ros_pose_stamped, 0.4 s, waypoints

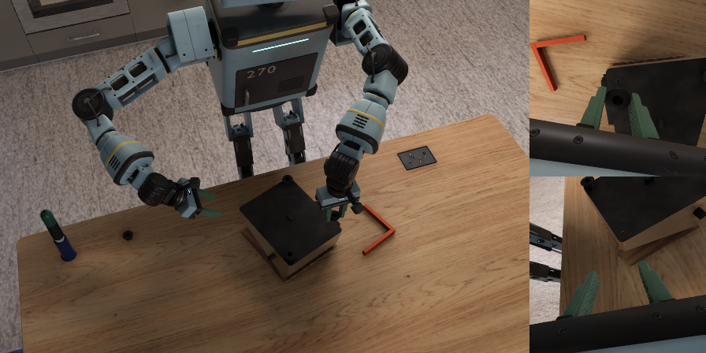R 407 -302 916, 1 74 -68, 100 0 0, 56. L 574 13 949, 0 -2 -100, -1 -100 2, 32. Base. Camera 1402 -428 2300, -59 17 -79, 31 95 -2
right_pose: {position: {x: 0.4069, y: -0.3019, z: 0.9155}, orientation: {x: -0.649, y: -0.647, z: -0.286, w: 0.282}}
right_gripper: {position: 0.0562}
left_pose: {position: {x: 0.5741, y: 0.0128, z: 0.9487}, orientation: {x: 1.000, y: -0.002, z: 0.001, w: 0.011}}
left_gripper: {position: 0.0321}
base: {forward: 0.0000, left: 0.0000, turn_left: 0.000}

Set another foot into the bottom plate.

right_pose: {position: {x: 0.3683, y: -0.4402, z: 0.8725}, orientation: {x: -0.693, y: -0.692, z: -0.145, w: 0.140}}
left_pose: {position: {x: 0.5742, y: 0.0116, z: 0.9489}, orientation: {x: 1.000, y: -0.002, z: 0.001, w: 0.002}}
left_gripper: {position: 0.0005}
